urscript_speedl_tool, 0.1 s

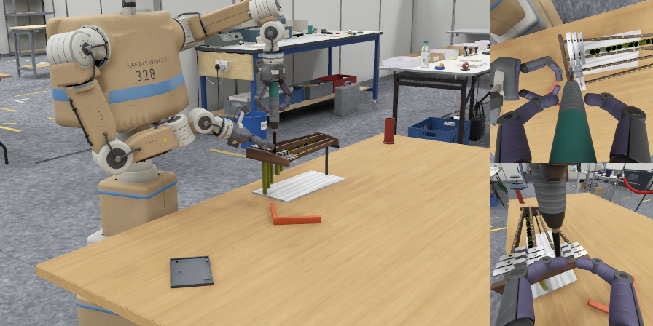R 67 461 1823, 85 42 33, 37 0 -93, 10, tips 0 -14 130, 0 13 131. L 78 365 1853, 0 100 0, 79 0 62, 36, tips 0 26 130, 0 -26 131. Base. Camera 640, -1 27 96, 100 3 0

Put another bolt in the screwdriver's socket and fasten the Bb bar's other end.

speedl(in_tool([0.000, 0.000, 0.000, 0.00, 0.00, 0.00]), a=5) # right
rq_move(234) # right
set_thumb([0.000, 0.000, 0.000]) # right
set_index([0.000, 0.000, 0.000]) # right
speedl(in_tool([-0.006, 0.000, 0.000, 0.00, 0.00, 0.00]), a=5) # left
rq_move(183) # left
set_thumb([0.000, 0.000, 0.000]) # left
set_index([0.000, 0.000, 0.000]) # left
set_base([0.000, 0.000, 0.00])
